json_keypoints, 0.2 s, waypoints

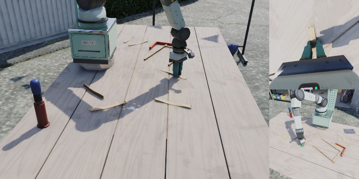R 461 -109 14, 0 0 -100, -60 -80 0, 18. Camera 402 -1425 634, -11 87 -48, 99 13 0
{"arm": {"points": [461.2, -109.1, 134.0, 472.7, -94.2, 14.0, 449.6, -124.5, 14.0]}}

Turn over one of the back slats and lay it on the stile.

{"arm": {"points": [460.3, -108.5, 136.0, 470.9, -94.7, 16.0, 450.4, -122.0, 16.0]}}
